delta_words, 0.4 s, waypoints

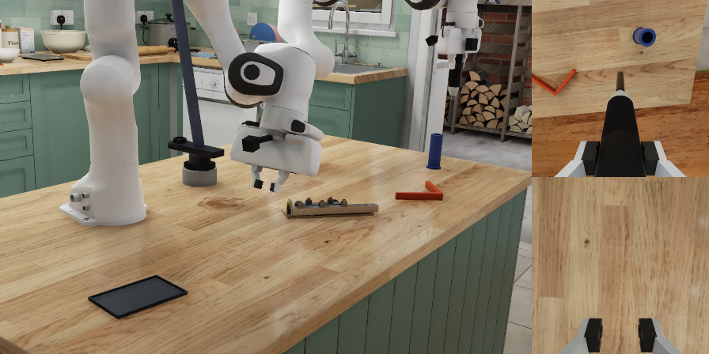R 15 378 1308, -21 93 -31, -83 0 56, 30. L 585 186 2019, 0 100 -1, 70 1 72, 34. Camera 1295, 1 27 96, 100 -3 0

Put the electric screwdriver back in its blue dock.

R left 15 up 5 near 65 tipaway 7 cw 23 tipright 8 L left 10 down 25 away 94 ccw 4 close 33
